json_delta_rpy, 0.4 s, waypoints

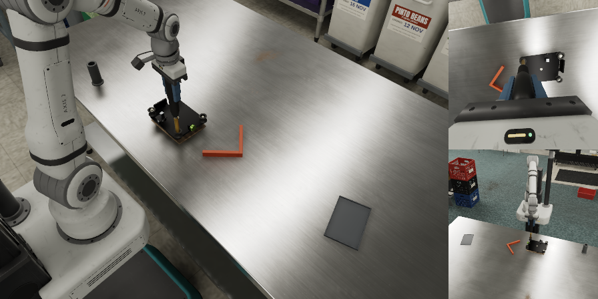R 445 105 217, 0 0 -100, 9 100 0, 34. Base. Camera -43 -594 923, 47 46 -75, 70 -72 -1

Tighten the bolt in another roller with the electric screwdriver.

{"arm": {"position": {"x": -3.0, "y": -6.5, "z": -2.2}, "rotation": {"roll": 0.7, "pitch": -0.1, "yaw": -0.1}, "grip": 0.00}}
